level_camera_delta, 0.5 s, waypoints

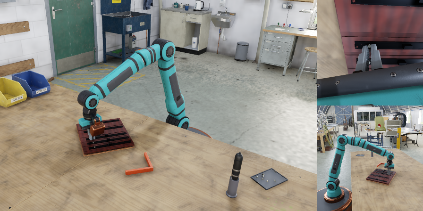R -321 821 1301, 3 100 3, 80 -4 60, 6. Base. Camera 858, 2 43 90, 100 -5 0

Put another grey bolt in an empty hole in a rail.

R492501499498623500499 B500500500
